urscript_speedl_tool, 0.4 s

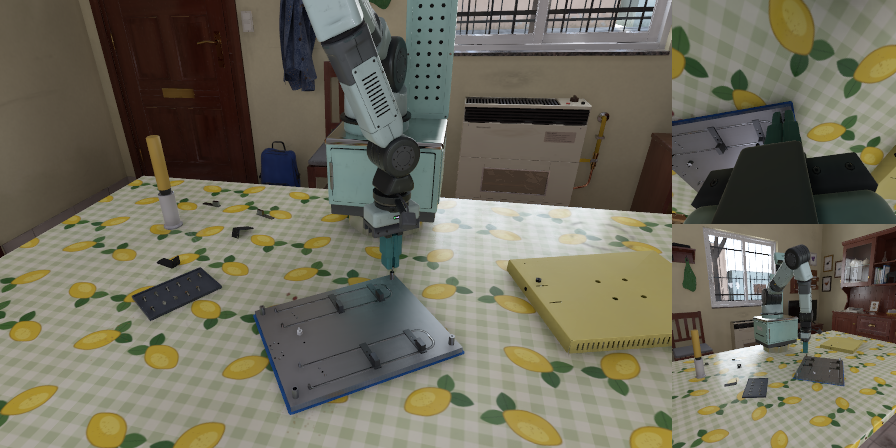R 90 472 737, 0 100 0, 93 0 37, 5. Camera 1282, -2 46 89, 100 4 0

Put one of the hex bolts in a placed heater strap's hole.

speedl(in_tool([-0.033, -0.068, -0.023, 0.00, 0.00, 0.00]), a=5)
rq_move(255)
